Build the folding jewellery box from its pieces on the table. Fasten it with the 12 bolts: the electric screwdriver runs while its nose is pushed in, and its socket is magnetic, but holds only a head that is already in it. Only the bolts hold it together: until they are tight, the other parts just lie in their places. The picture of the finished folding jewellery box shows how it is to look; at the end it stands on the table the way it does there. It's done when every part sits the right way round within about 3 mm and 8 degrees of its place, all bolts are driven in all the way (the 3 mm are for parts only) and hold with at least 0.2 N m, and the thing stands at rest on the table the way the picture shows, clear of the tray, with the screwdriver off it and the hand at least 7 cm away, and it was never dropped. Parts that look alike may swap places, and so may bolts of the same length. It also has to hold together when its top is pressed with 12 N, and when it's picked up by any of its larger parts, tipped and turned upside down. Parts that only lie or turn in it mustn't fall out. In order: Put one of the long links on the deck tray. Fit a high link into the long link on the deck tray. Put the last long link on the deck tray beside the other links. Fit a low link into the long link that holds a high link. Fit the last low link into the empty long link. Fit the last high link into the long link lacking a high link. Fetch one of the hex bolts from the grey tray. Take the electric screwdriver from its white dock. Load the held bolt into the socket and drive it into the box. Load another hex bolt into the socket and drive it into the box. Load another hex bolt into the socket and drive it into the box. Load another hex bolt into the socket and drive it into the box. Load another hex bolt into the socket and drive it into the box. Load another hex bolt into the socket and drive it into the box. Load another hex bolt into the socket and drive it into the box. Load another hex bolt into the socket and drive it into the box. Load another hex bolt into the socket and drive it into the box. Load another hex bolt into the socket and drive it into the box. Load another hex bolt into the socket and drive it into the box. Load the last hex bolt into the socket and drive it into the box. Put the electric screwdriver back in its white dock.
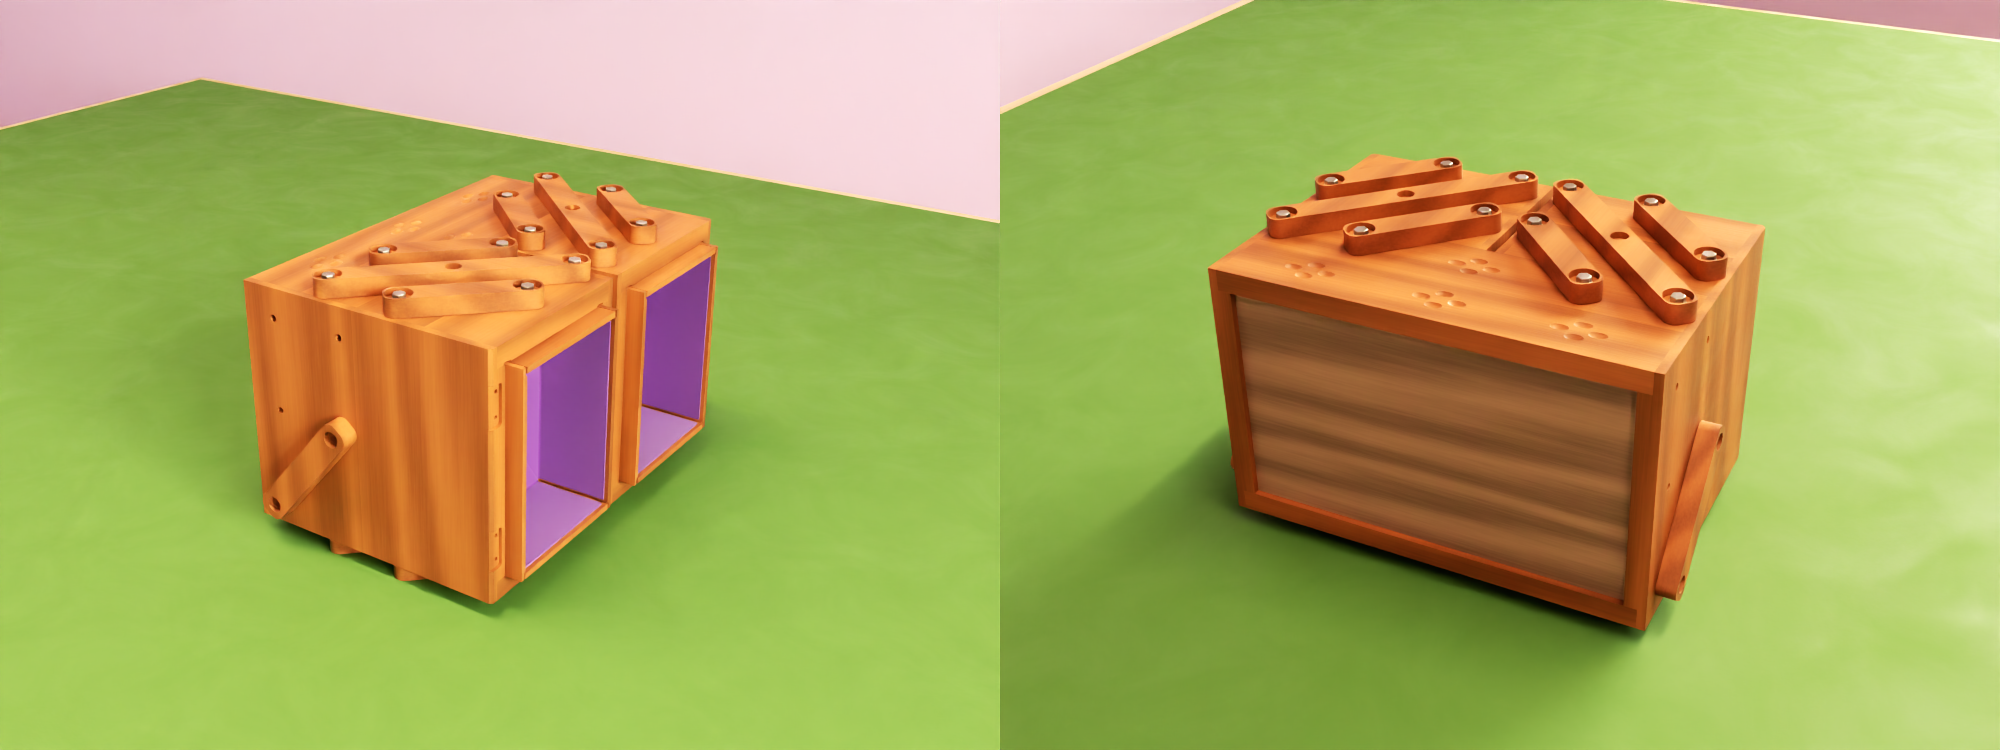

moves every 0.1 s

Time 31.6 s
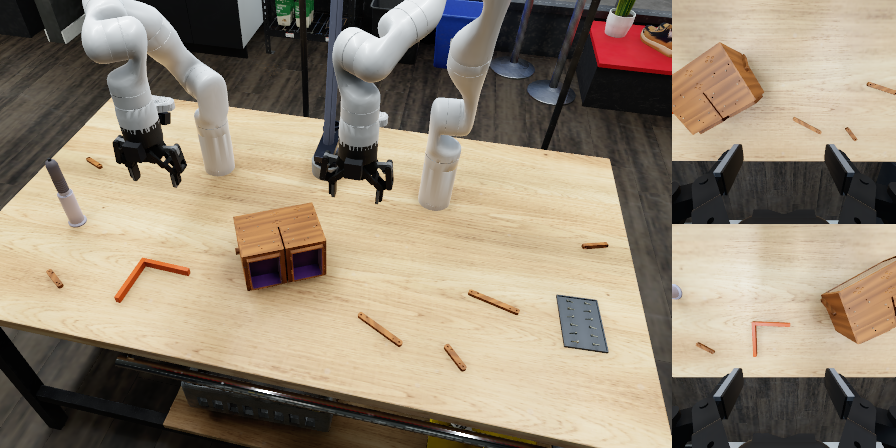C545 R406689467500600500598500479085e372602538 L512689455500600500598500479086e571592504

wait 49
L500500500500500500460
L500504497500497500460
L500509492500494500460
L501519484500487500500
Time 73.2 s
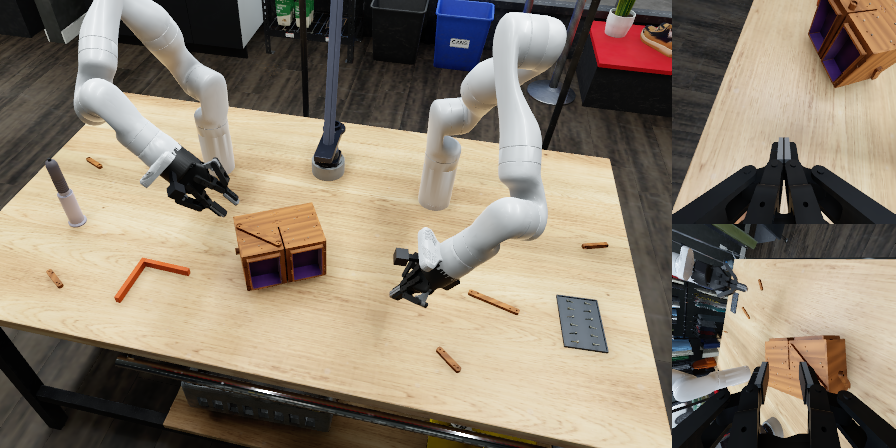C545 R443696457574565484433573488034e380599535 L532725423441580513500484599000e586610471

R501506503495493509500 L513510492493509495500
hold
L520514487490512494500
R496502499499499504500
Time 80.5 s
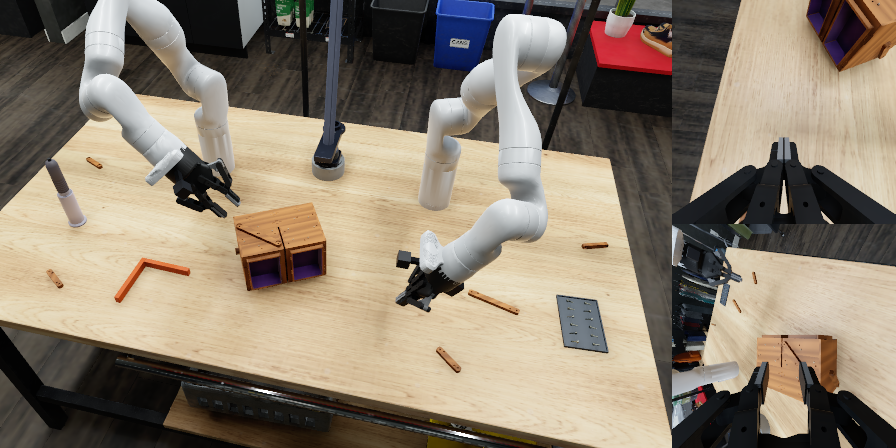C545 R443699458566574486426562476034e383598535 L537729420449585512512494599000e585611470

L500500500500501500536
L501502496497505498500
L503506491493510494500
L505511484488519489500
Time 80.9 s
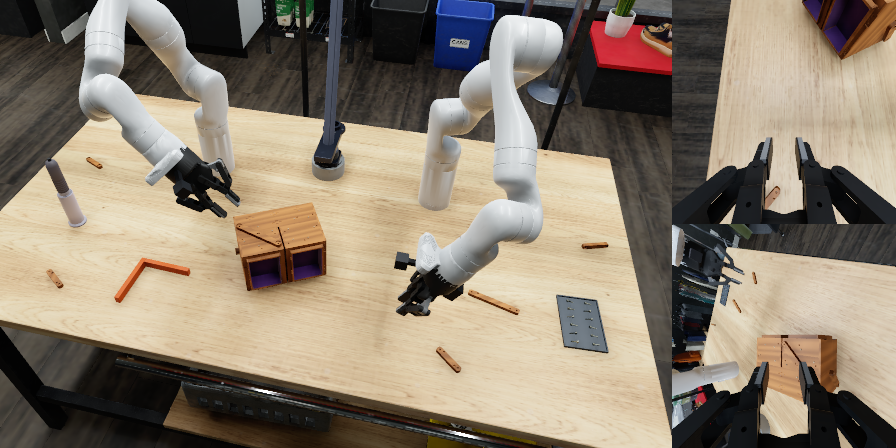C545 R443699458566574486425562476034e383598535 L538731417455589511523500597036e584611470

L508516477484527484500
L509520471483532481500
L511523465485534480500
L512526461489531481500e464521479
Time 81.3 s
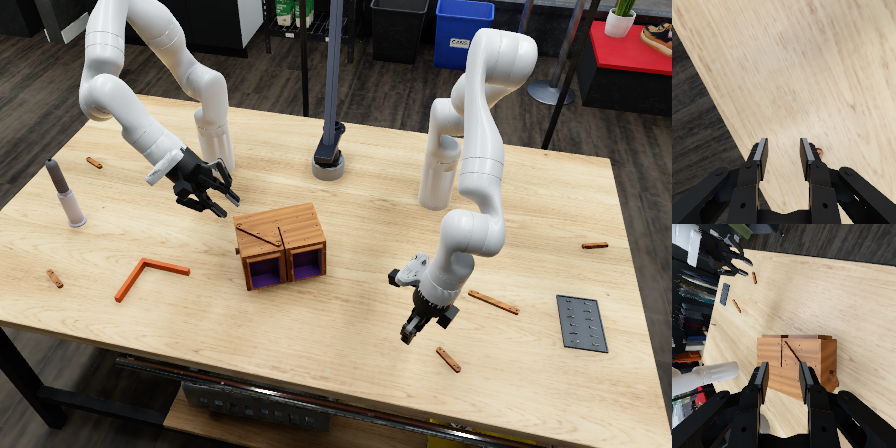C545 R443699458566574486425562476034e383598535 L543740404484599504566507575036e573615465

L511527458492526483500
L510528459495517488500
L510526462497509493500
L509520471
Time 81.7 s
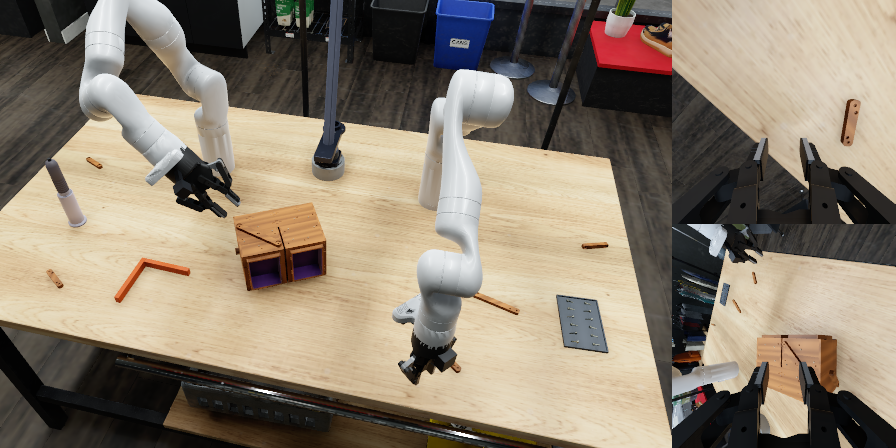C545 R443699458566574486425562476034e383598535 L547751388499600500582500558036e564628453

L505513482499501499500
L503506491
L501503497
hold
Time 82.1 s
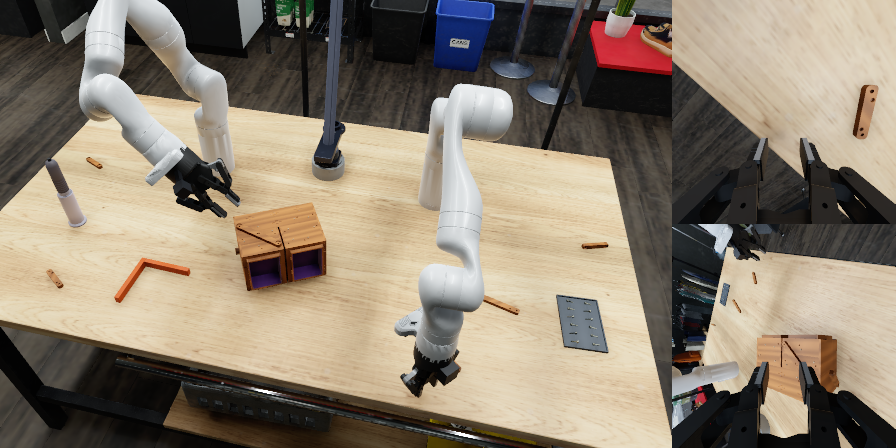C545 R443699458566574486425562476034e383598535 L548754384500600500582500557036e564633450

hold
hold
hold
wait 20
L503500502
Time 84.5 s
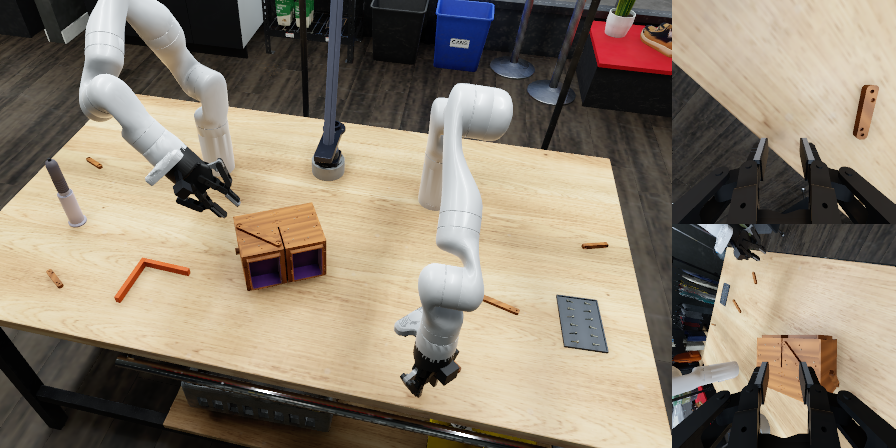C545 R443699458566574486426562476034e383598535 L548754384500600499582501557036e564633450

L506500505
L514500510
L521500517
L529501522500499500500
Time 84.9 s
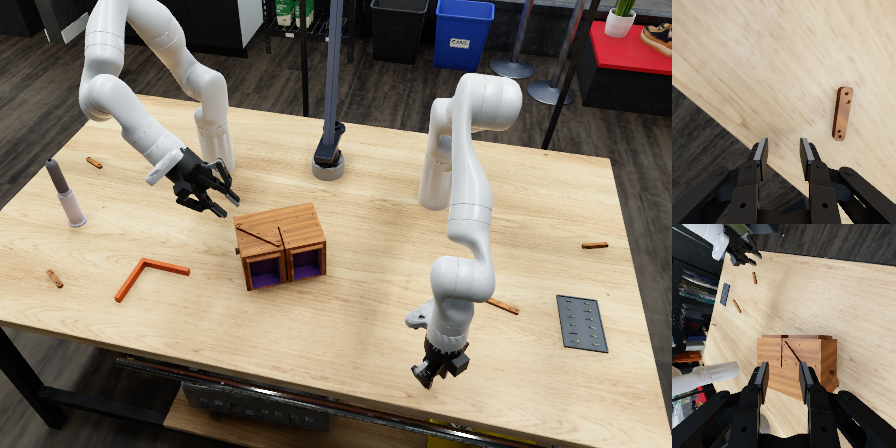C545 R443699458566574486426562476034e383598535 L556754390500600499582500558036e567629452

L534500524
L532505523
L526511519501500500500
L514513513
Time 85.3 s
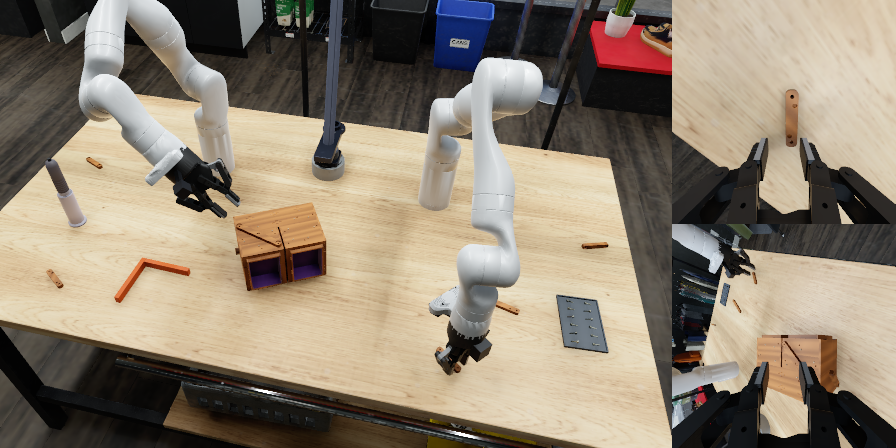C545 R443699458566574486426562476034e383598535 L568757399500600500581500558036e576624456

L507511505
L501507501
L500504501
hold
L500500500500500500464
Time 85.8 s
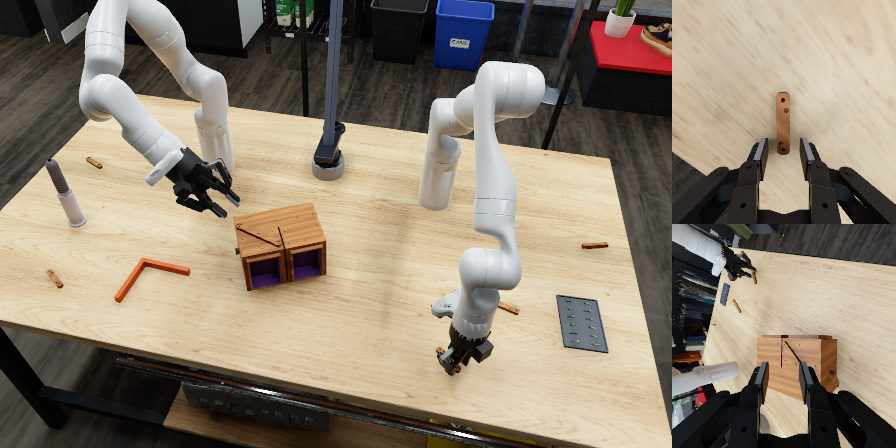C545 R443699458566574486426562476034e383598535 L568760400500600500581500558036e577625455

hold
hold
hold
hold
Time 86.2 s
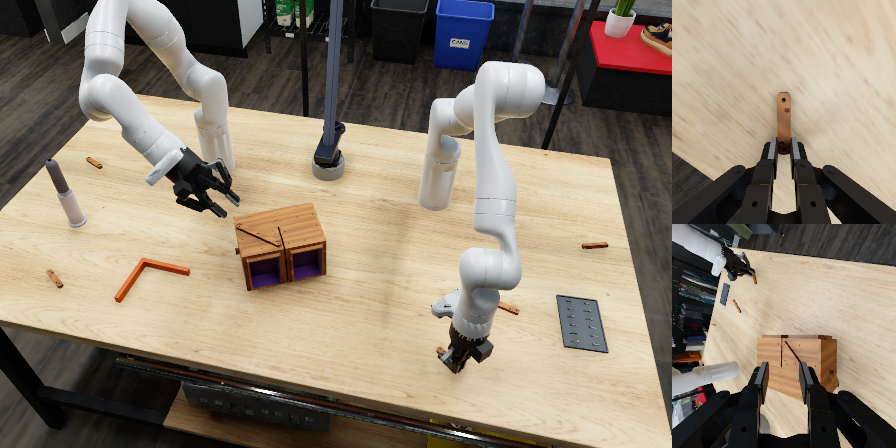C545 R443699458566574486425562476034e383598535 L569760400500600500581500558014e577625455

hold
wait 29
R500495500501502496500 L500495500
R500488500503506491500 L499488501500499500500
R495484497507510484500 L493478504501494503500
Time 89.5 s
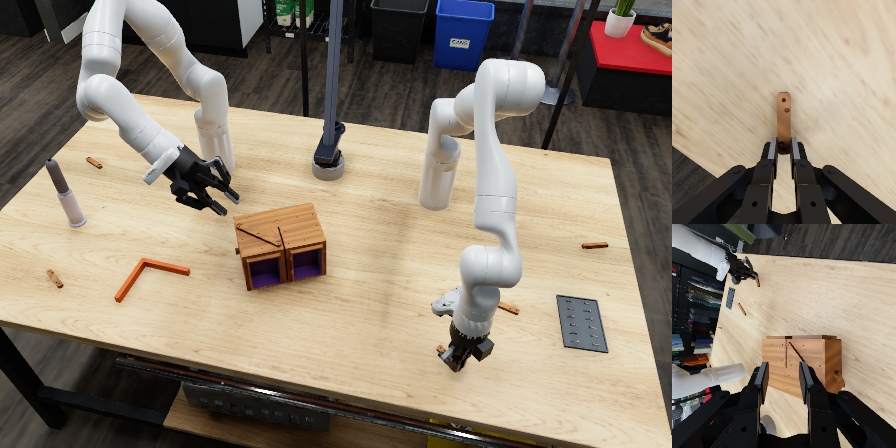C545 R443696458570570484429567481034e382598536 L568757400500600500581500559013e577624457

R489480493511512476500 L484471510503486508500
R493485490514513471500 L474468515505478513500
R507492489515512469500 L465470521508472517500e511485516
R522498490516510469500 L459473526511470519500
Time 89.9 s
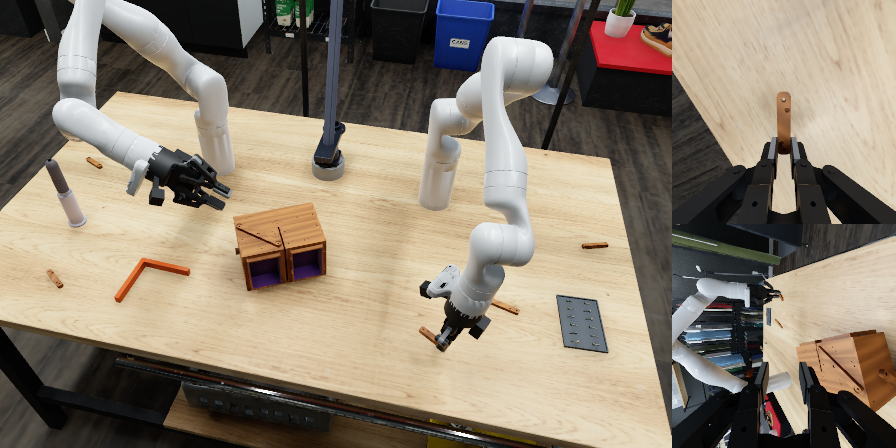C545 R443690455589542481458591507034e367607530 L558745406482598504559507580013e580617463

R528499490517508470500 L457471526513470519500
R528499493514505474500 L458471526516470518500
R521501496510503481500 L459472526519471518500
R512501497506502489500 L459472526521472517500
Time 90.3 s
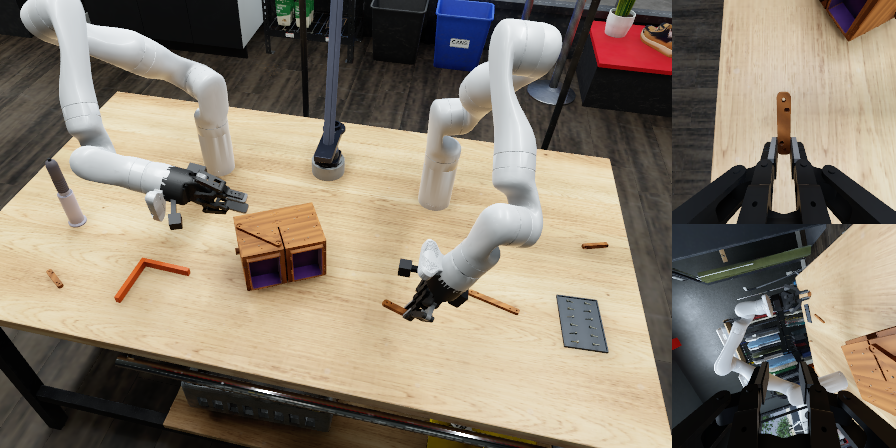C545 R453690452597512479494595529034e355623518 L539732417454588511517497598013e584612469

L460472526522473517500
L459471526524475516500
L460472526526476516500
L459473526528478516500
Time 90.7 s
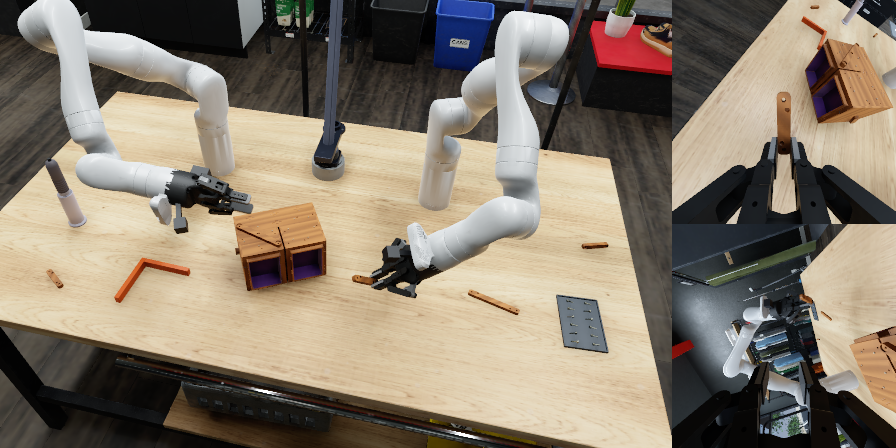C545 R454690451597509478498595532034e354625516 L521720428431570516484463591013e587610472

L460473525529479515500e502502498
L461473525531482514500
L461472526532484514500
L461471525533486514500
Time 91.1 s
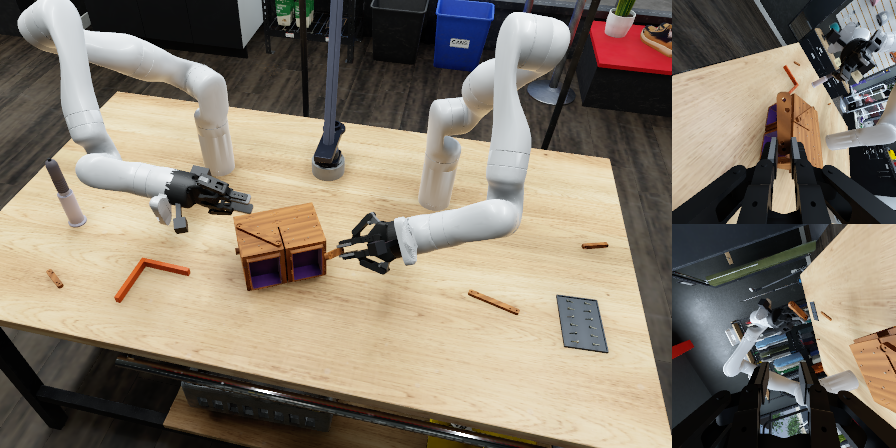C545 R454690451597509478498595532034e354625516 L504707438413545520474424559013e587611471

L459470525534488514500
L459471525535490514500
L458473525536492513500
L459478522536495513500
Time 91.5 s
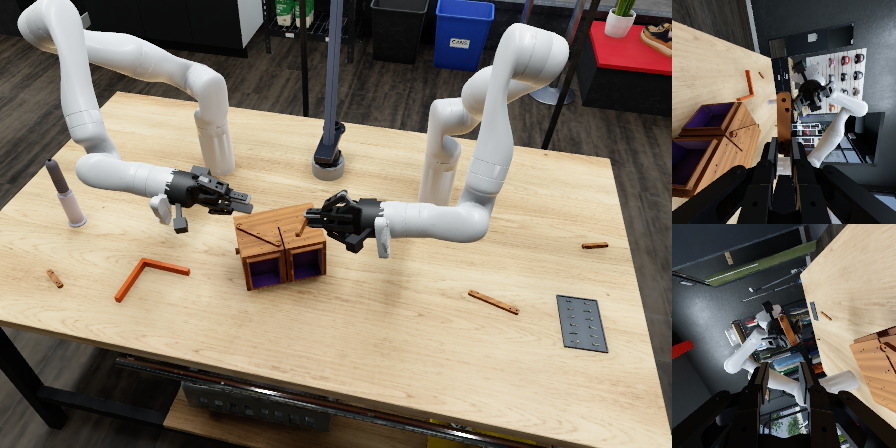C545 R454690451597509478498595532034e354625516 L487695448404515522486401509013e586615465

L460484519534498512500
L468490513526499510500
L476495509517500506500
L487499504509500503500
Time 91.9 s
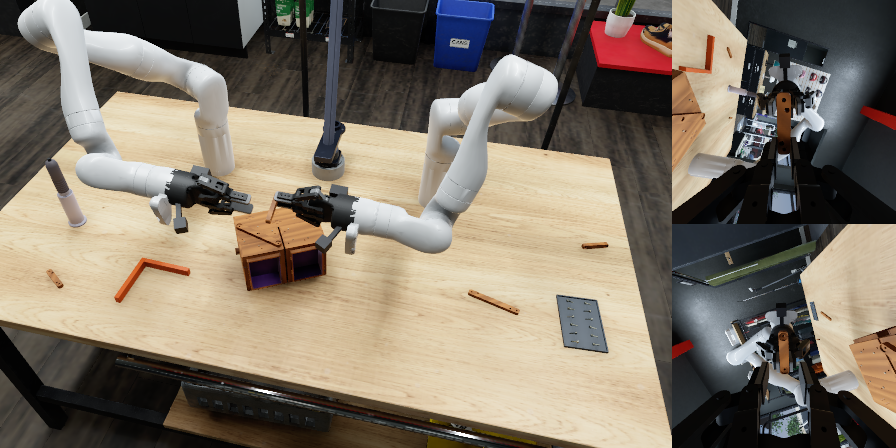C545 R454690451597509478498595532034e354625516 L472690454403493522500405470013e582625455

hold
hold
R501500500
hold
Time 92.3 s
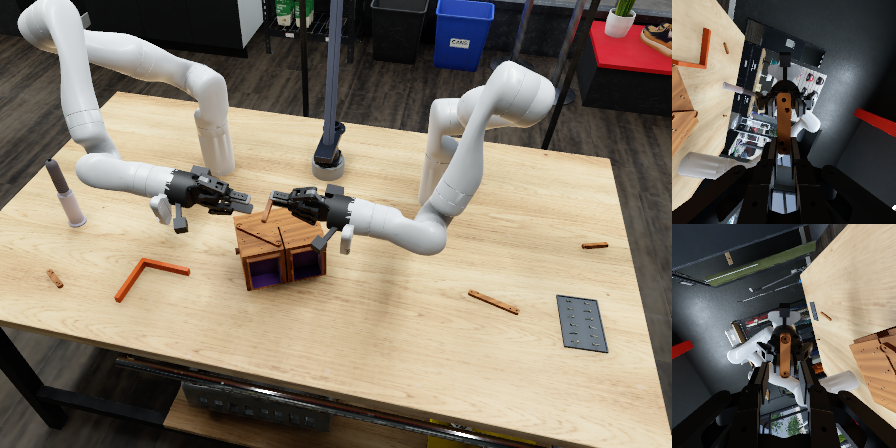C545 R454690451597509478498595532034e354625516 L471690454403491522502405468013e581627454

hold
hold
R502500500
R505501499
R511502497
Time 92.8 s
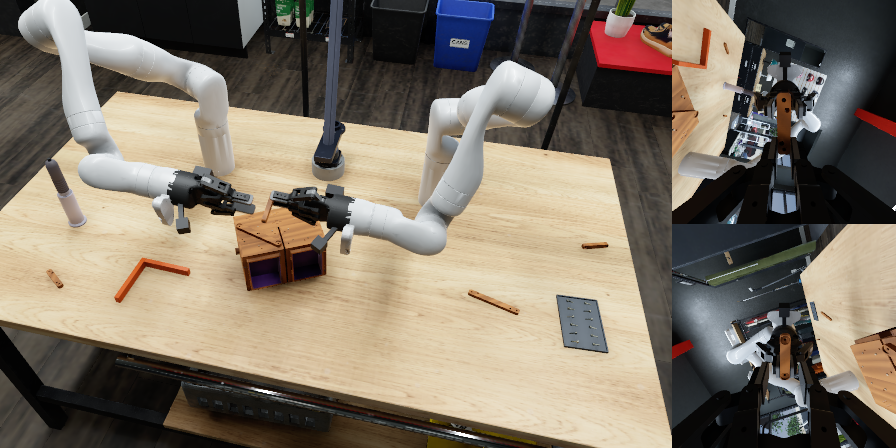C545 R456691451597509478498595532034e354625515 L471690454403491522501405468013e581627454

R517503495
R518503495
R513502497
R506501498
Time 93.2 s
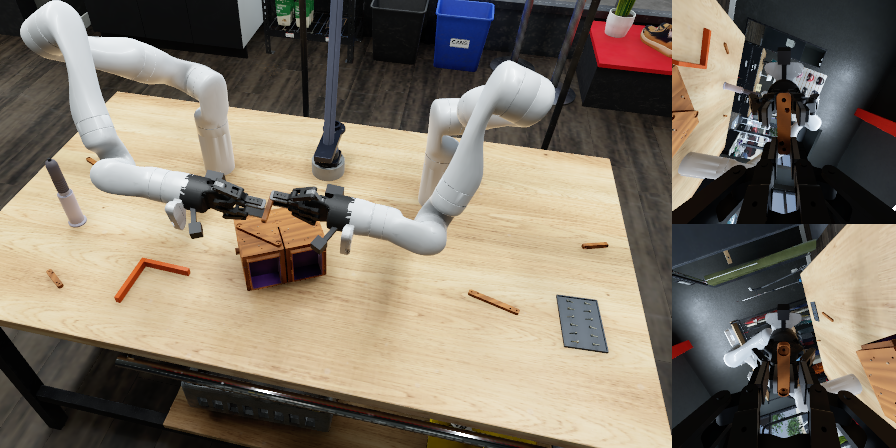C545 R462692449597509479498595532034e356627511 L471690454403491522501405468013e581627454

hold
hold
R500500500500501500466
hold
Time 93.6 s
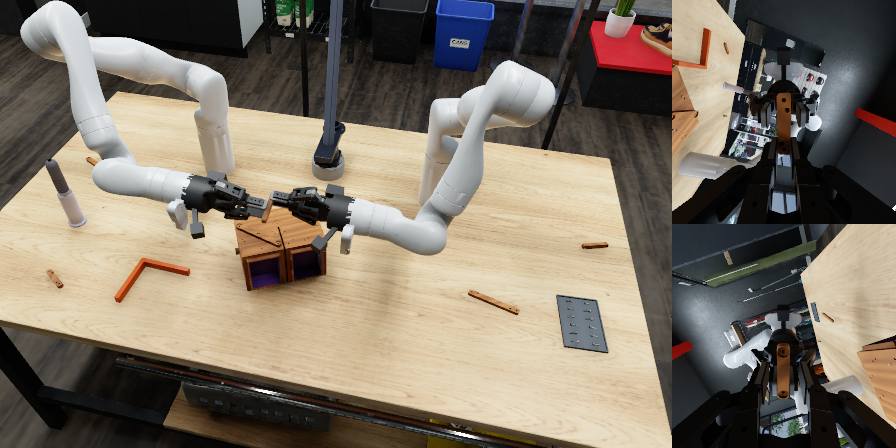C545 R463692449597509478498595532029e357627511 L471690454403491522501405468013e581627454

hold
hold
hold
hold
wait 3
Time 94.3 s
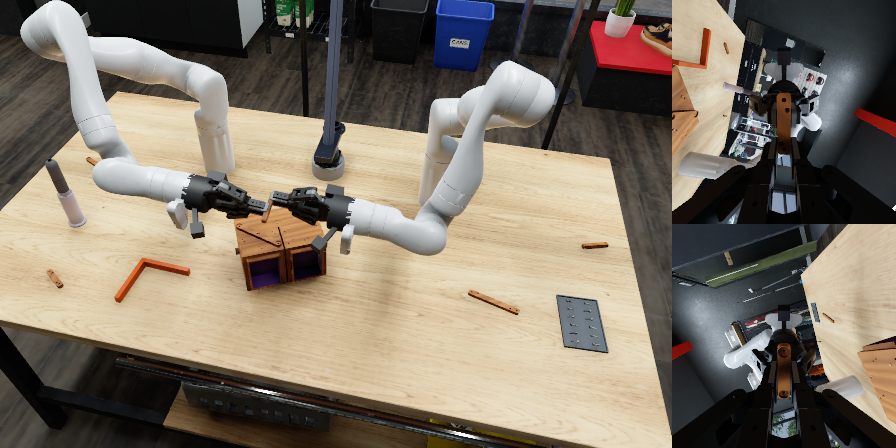C545 R463692449597509478498595532013e357627511 L471690454403491522501405468013e581627454

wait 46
L500500500500500500517
hold
hold
hold
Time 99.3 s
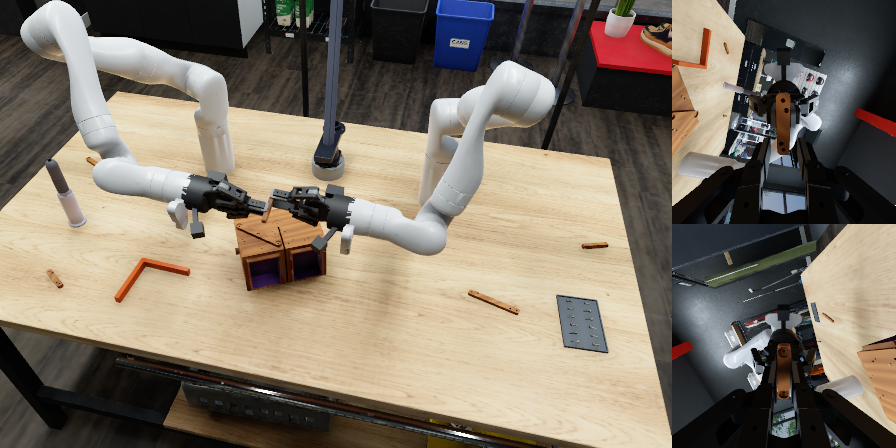C545 R463692449597509478498595532013e357627511 L471690454403491522501405468031e581627454

L501500499
L507500498
L517502496500500499506
L530508495501500496500
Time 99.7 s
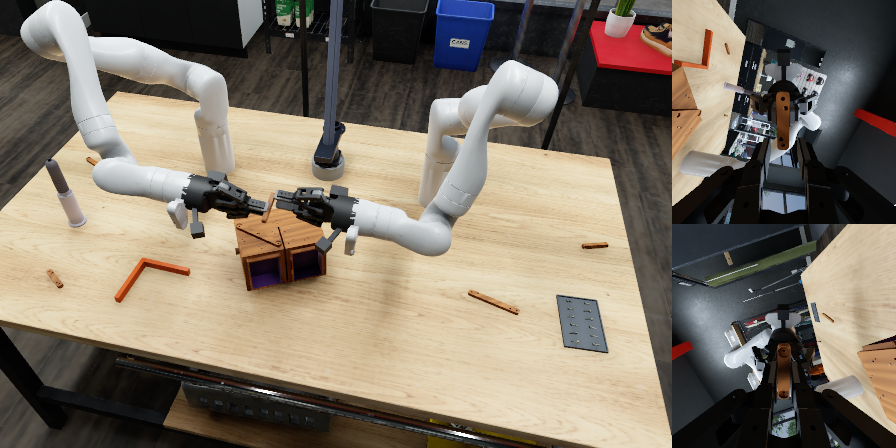C545 R463692449597509478498595532013e357627511 L475690453403492522501405468031e583626455

R499500500499499501500 L540514497503500491500
R495500501496499506500 L545519500505500485500
R491500502492498513500 L547522504506500481500
R486502504487496521500 L550524506506499479500
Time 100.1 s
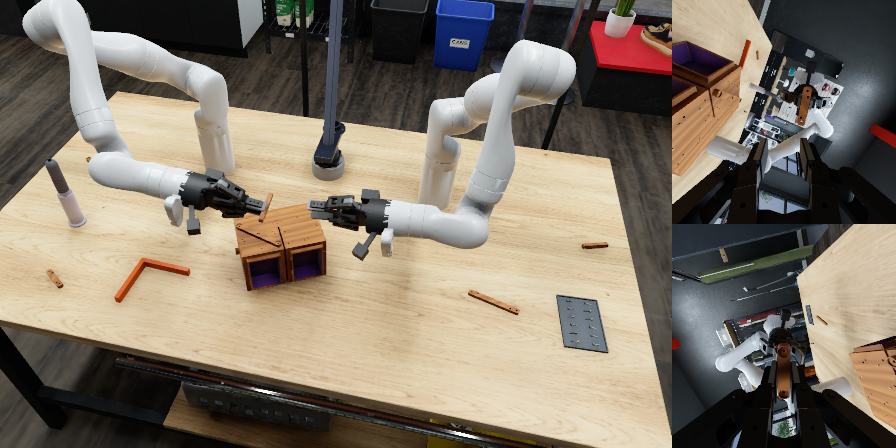C545 R461692450596517478489596525013e359622515 L493698453403509521483409461037e590618463

R486506506483493528500 L550524507506499479500
R490513507481491531500 L549524507506498478500
R496518508482488530500 L548526506506497478500
R497521508484486530500 L548527506505497478500
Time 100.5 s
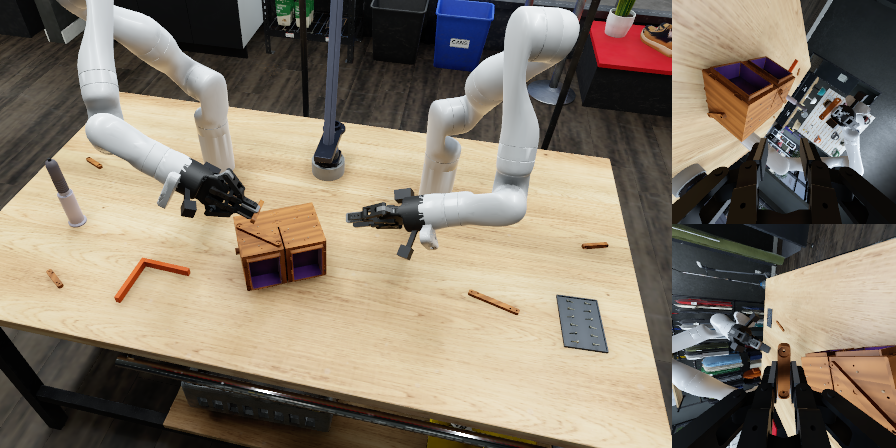C545 R456697453585550481449586495013e374607525 L515709456409537519459423451037e591608476

R498521508485484530500 L549528507505497478500
R498521509486483530500 L548527506505495479500
R498520508488482528500 L546526505504494480500
R498519507491481526500 L544524504503495480500
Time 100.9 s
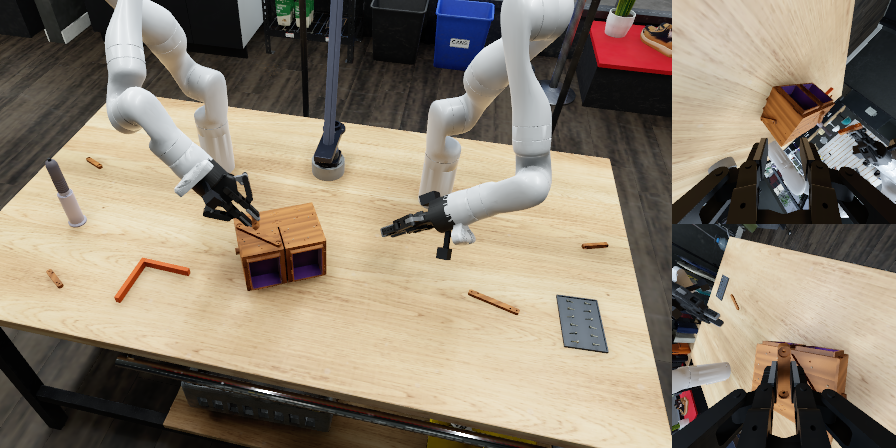C545 R455706456562577486424554463013e390599529 L535720459422560516443442442037e590602484

R498519507493481525500 L542523503503495481500
R499519506494480524500 L541522504503494482500
R499518506496480524500 L540521506502494482500
R499519505498479524500 L541519506502494482500
